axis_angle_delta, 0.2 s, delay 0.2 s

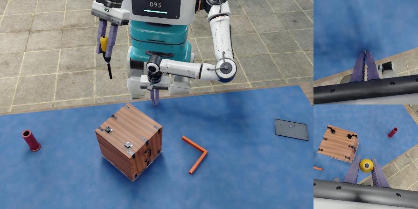R 425 -142 428, 42 -17 -89, -37 -93 0, 30. L 293 23 21, -1 1 -100, 11 -99 -1, 7. Base. Camera 1166 181 1091, -62 -11 -78, -17 98 1

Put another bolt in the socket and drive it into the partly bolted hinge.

right position: 0.0 0.0 0.1; gripper: 0.0
left position: 0.0 0.0 -0.8; rotation: -0.14 0.11 -0.98 0.3; gripper: 0.9
base: 0.0 0.0 0.0
